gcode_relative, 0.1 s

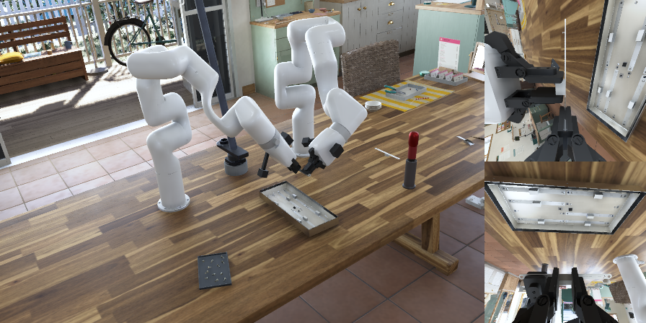R 414 -19 196, 1 57 -82, -100 1 0, 17. L 459 19 188, 0 -84 -54, 0 54 -84, 0. Camera 1476 -857 920, -76 46 -46, 55 83 -8

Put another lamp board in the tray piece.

T1 G91 G1 X0.0 Y0.0 Z0.0 A0.0 B0.0 C0.0 S9.2
T2 G91 G1 X0.0 Y0.0 Z0.0 A0.0 B0.0 C0.0 S14.2
